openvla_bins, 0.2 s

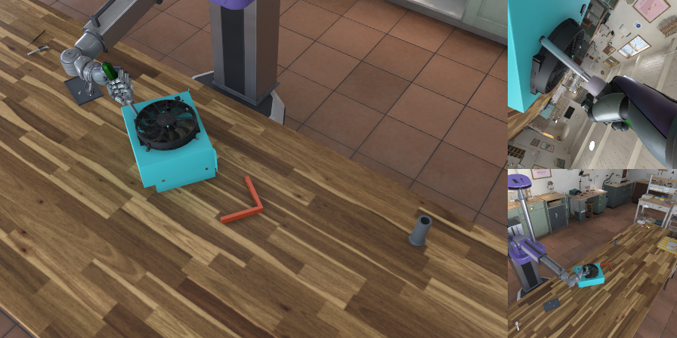R -374 -196 1560, 34 78 -52, 94 -32 14, 0, tips 35 65 102, 19 32 75, 6 29 74, -8 27 69, -19 29 64. Base. Camera 1344, 0 -63 -77

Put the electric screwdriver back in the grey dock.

129 130 126 128 128 128 0 128 128 128 128 128 128 128 128 128 128 128 128 128 128 128 128 128 128
